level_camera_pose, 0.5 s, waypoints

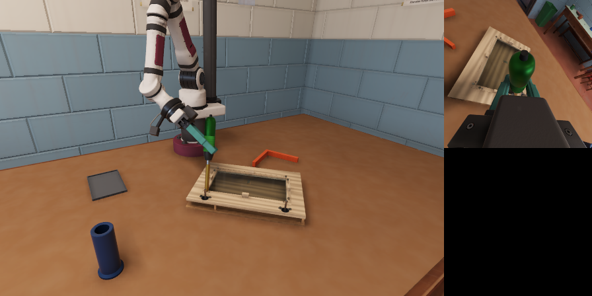R -23 281 627, 72 61 -34, -11 -38 -92, 31. Camera 426, 1 40 91, 100 -2 0
R494570407572561466489462408031

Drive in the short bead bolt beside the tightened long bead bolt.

R494570407572561466489462408000
